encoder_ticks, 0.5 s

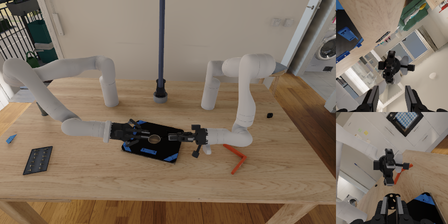R joints -38 77 -55 106 -47 39 96, 496 -60 164, 0 99 -12, 67 -10 -74, 12. L joints -5 62 2 105 -85 91 26, 507 75 164, 3 -100 -4, 79 0 62, 40. Camera 1072 28 783, -77 2 -64, 0 100 4
1612,2921,1426,3255,1508,2495,3138,12,1988,2755,2076,3245,1077,3087,2339,40

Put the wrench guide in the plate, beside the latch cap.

1707,2715,1452,3340,1502,2344,3058,0,1924,2671,2209,3227,1227,3093,2134,46
